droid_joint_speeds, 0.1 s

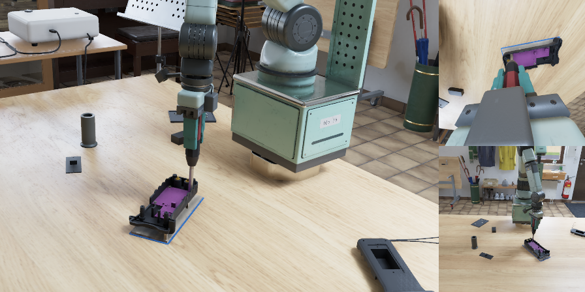R joints 12 32 27 133 -38 23 -76, 340 30 923, 0 -1 -100, 85 53 -1, 30. Camera 1019 914 1405, -59 -70 -40, -78 63 6

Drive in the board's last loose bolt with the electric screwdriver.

[-0.01, 0.01, -0.02, 0.00, -0.01, -0.01, 0.01, 1.00]
